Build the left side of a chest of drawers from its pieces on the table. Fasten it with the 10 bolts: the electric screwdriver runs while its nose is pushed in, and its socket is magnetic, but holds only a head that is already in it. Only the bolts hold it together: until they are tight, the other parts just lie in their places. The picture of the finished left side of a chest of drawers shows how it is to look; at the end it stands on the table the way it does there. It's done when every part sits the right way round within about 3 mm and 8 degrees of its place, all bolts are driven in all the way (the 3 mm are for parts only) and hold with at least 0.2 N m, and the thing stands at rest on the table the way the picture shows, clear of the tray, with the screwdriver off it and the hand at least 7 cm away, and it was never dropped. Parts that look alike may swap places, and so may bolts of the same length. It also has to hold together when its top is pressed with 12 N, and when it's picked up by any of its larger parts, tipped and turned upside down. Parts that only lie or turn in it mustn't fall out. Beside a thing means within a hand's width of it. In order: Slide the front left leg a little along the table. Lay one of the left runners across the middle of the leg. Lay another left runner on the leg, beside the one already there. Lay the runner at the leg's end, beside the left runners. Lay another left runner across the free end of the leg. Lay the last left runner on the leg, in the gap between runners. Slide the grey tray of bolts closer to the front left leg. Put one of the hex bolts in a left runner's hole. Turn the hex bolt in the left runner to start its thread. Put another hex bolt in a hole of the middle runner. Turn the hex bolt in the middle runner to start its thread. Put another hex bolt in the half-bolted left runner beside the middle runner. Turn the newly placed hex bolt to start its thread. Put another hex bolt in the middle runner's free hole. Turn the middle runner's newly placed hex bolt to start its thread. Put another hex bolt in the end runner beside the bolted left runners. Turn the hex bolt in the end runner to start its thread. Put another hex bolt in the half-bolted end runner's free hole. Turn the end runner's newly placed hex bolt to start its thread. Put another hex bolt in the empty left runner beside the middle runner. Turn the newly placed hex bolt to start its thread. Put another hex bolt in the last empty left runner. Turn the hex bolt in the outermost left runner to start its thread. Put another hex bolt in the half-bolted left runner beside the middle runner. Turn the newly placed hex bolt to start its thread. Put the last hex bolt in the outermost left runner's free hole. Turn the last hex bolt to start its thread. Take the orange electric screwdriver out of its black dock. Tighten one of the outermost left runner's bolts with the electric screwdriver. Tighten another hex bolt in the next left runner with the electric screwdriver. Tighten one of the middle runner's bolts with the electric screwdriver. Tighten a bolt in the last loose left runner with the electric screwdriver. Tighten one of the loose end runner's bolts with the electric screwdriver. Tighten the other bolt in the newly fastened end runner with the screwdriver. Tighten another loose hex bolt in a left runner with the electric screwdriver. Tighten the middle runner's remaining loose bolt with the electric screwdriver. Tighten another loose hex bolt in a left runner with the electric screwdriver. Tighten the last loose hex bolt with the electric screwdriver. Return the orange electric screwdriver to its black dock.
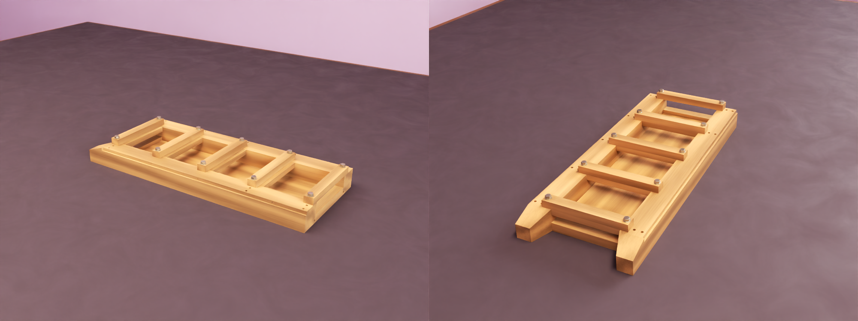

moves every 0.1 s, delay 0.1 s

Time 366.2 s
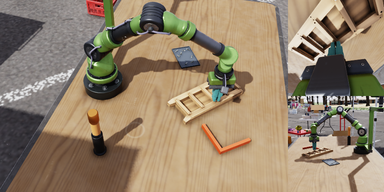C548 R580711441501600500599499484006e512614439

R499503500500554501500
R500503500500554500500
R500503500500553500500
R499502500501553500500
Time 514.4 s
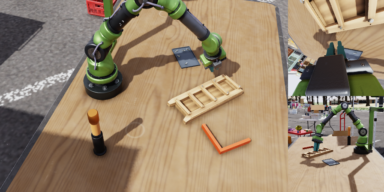C548 R582703481528588539417543464013e506603455

R489498512497475486500
R489498512497475485500
R490499513497476484500
R489499513496477484500
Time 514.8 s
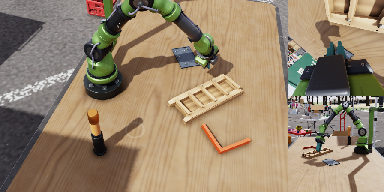C548 R577702486532583546447556436013e502603448

R488499514495477484500e493503479
R487500514495477483500
R487500513495478482500
R487500513495478482500
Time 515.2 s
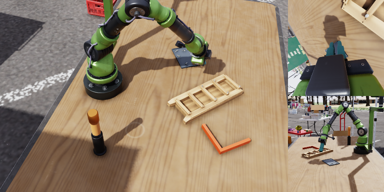C548 R572702493537578551487558420013e499604439

R486501512495478482500
R486502512495479482500
R486503513495479482500
R487504513494479481500
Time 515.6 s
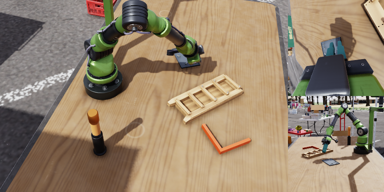C548 R566703498540572557530549418013e498610428

R488505512494480481500
R488507511494481480500
R487508509494481480500
R489510507494482480500
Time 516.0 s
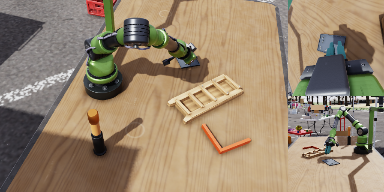C548 R561706503542565563565527429013e500618419

R492513506494484481500
R494514504495487484500
R496513503496490489500
R497511501497494493500
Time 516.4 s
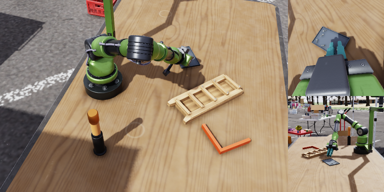C548 R558711505544560567582504443013e503627414

R499507501
R500504500500499499500
R501502500
hold
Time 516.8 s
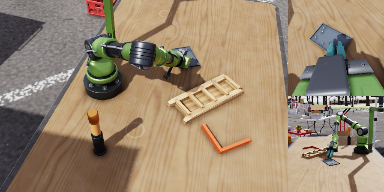C548 R558713505544559567583500445013e504630413

hold
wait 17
R500502500
R499504500
R499506500
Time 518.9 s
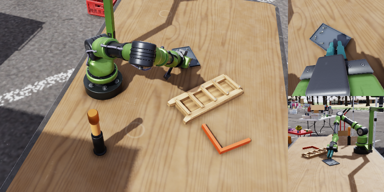C548 R558714505544559567583500445013e504631413

R500506500
R500505500
R500503500
hold
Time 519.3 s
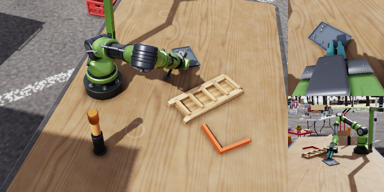C548 R558716505544559567583500445013e505632413

R500500500499500500496
hold
R500500500500500500496
R500500500500500500504
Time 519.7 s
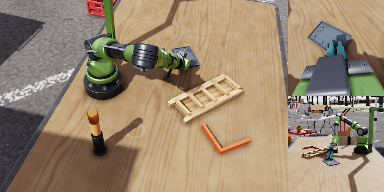C548 R558716505544560567583500445013e506632414

R500500500500500500504
hold
hold
R500500500500500500504
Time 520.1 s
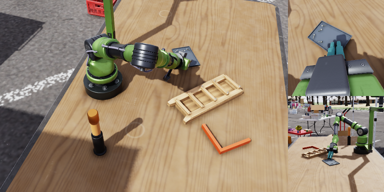C548 R558716505544560567583500445006e506632414

hold
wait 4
Re502493506
hold
hold
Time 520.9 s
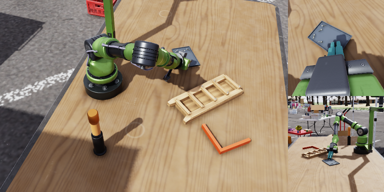C548 R558716505544560567583500445006e506630415

hold
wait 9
R500498500
R500494500499500500500
R503489499496500501500
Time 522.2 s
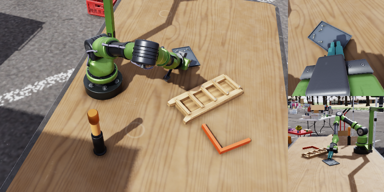C548 R557716505544560567583500445006e506629416

R505485497491499502500
R511482494485498504500
R518480491479498506500
R523484487475497508500
